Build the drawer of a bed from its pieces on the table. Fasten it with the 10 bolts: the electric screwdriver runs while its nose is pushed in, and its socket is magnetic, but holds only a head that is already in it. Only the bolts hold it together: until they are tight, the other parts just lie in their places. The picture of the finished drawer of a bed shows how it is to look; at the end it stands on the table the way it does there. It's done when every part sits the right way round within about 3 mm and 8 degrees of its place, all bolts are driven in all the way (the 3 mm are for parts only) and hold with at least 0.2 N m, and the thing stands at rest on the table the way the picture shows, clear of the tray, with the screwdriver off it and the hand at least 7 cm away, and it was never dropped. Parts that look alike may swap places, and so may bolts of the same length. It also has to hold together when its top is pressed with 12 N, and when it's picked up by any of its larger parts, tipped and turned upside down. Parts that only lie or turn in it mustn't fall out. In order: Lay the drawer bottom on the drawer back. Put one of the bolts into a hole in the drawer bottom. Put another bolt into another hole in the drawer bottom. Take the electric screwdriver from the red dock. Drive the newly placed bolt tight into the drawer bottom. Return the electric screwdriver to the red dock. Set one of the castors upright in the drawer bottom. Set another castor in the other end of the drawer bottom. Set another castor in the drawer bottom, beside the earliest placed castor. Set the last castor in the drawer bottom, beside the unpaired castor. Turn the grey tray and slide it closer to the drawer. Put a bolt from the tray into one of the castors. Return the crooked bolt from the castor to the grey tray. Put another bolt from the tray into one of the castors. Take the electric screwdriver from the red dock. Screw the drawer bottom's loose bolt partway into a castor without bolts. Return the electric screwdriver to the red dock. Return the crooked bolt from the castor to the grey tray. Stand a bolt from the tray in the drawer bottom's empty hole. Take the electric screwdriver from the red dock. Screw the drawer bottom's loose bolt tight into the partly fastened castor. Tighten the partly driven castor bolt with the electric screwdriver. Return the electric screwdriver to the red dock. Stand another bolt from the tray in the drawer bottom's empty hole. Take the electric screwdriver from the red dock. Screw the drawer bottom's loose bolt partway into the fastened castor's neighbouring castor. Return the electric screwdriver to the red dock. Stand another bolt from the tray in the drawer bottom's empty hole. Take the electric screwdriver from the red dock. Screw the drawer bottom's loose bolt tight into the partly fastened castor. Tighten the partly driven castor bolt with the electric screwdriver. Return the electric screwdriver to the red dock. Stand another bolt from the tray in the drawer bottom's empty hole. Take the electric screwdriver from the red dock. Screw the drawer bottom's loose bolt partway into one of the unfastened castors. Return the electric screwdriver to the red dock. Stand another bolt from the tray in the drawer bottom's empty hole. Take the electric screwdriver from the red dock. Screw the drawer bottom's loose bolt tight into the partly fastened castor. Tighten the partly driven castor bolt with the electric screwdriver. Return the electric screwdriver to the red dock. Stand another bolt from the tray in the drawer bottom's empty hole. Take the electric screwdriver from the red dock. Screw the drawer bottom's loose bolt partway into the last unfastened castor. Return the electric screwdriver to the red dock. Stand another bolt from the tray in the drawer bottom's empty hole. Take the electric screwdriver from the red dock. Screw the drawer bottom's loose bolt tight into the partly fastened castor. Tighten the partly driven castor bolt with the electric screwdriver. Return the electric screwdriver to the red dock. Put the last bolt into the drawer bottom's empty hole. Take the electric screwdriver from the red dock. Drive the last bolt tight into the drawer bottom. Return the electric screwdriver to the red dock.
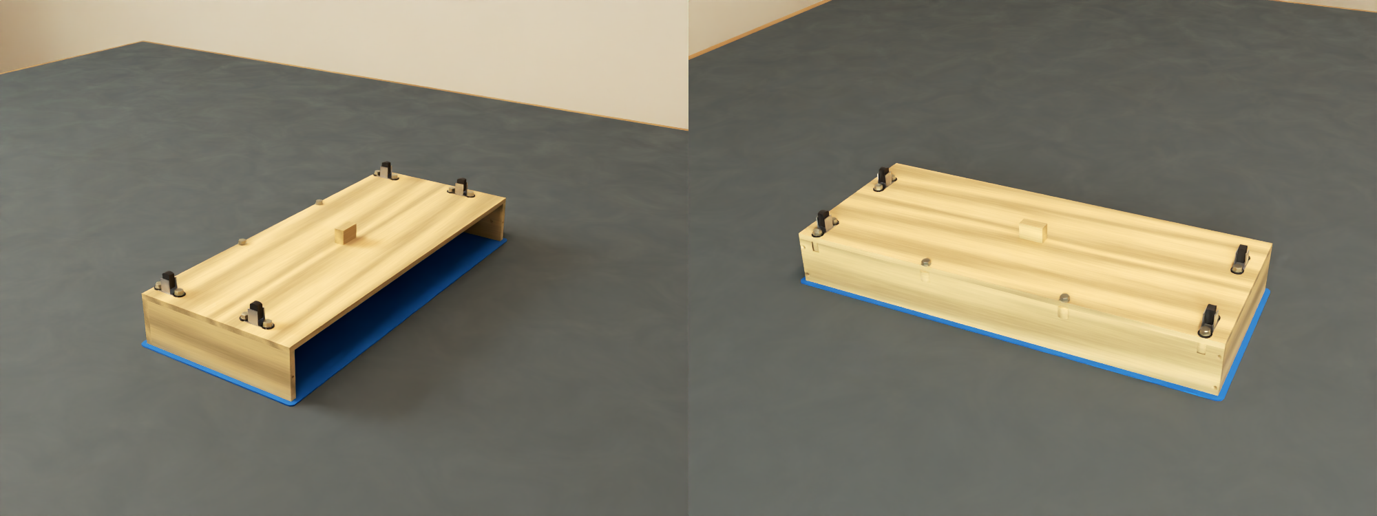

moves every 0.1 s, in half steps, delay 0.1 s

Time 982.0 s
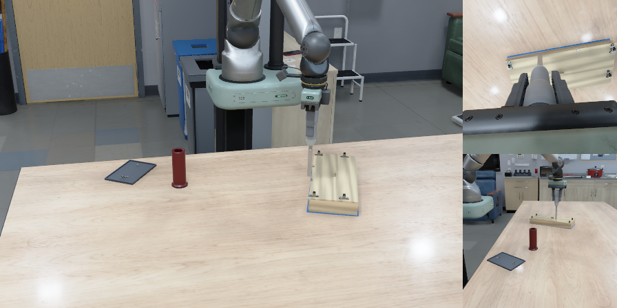C523 R552649629499600500526500597035e518538696

R504506499
R500504500
hold
R499500498
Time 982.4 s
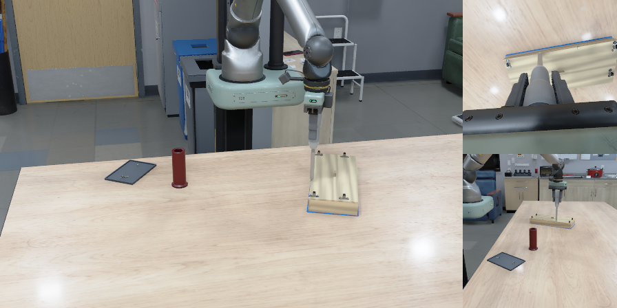C523 R552650629499600500526500597035e519539695

R500500500
R500502500500498500500
R500502500500480500500
R500502500500458500500
